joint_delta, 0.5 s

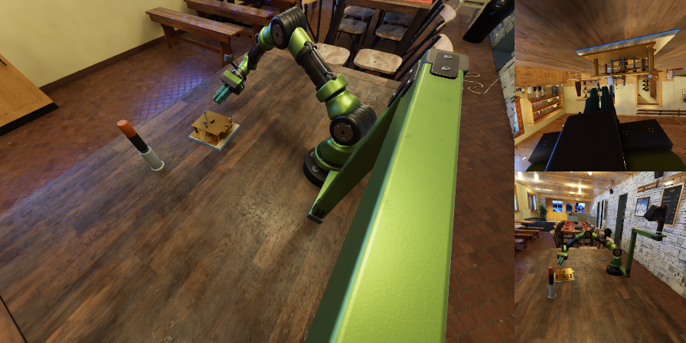R joints 17 58 -12 75 39 108 4, 522 -20 90, 20 90 -40, -98 17 -11, 8. Camera 19 441 534, 30 -46 -83, -84 -55 0

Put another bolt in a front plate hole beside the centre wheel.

R476553548437531552559492
